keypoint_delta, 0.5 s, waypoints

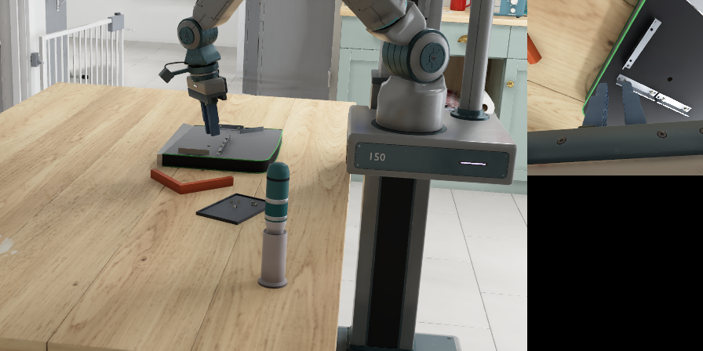R -94 488 1937, 17 98 4, -45 4 89, 16. Base. Camera 581, 1 29 96, 100 -4 0

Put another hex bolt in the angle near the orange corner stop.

R495488481514494487486504459 B500500500
